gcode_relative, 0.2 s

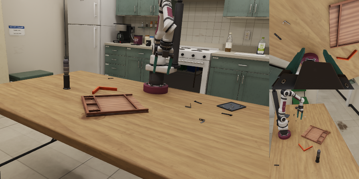R 223 137 187, -17 -19 -97, 55 -83 6, 66. Camera 1334 661 406, -82 -51 -26, -54 84 5

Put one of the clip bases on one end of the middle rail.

G91 G1 X-24.7 Y29.3 Z-21.9 A-0.8 B1.7 C5.3 S66.0
